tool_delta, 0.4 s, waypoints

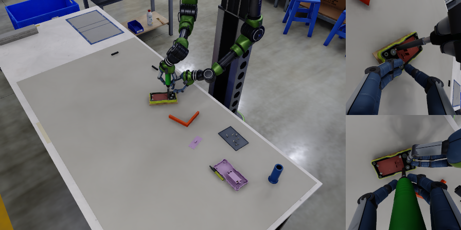R -32 1079 1285, 2 100 2, 99 -2 -10, 19, tips 0 -18 145, 12 16 146, -12 19 146. L 9 1159 1321, -69 72 -6, -66 -60 46, 4, tips 0 11 145, 12 -10 147, -12 -10 147. Base. Camera 1995, 0 73 69, 100 0 0

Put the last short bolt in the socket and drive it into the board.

R499501501500500500485t500529485i500482492m500472487 L500500500500500500501t500500499i500500500m500500499 B500500500
